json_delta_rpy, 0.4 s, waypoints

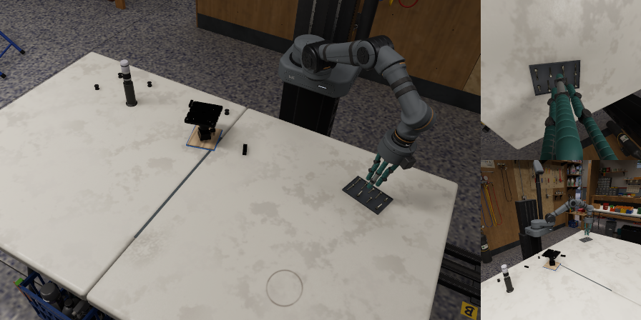R 476 413 80, 4 -16 -99, 36 -92 17, 26. Base. Camera 1525 423 1098, -64 -31 -71, -47 88 4

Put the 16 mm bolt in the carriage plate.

{"arm": {"position": {"x": 1.9, "y": 58.9, "z": -20.8}, "rotation": {"roll": 8.9, "pitch": 2.5, "yaw": 0.8}, "grip": 0.17}, "base": {"forward": 0.0, "left": 0.2, "turn_left": 0.0}}
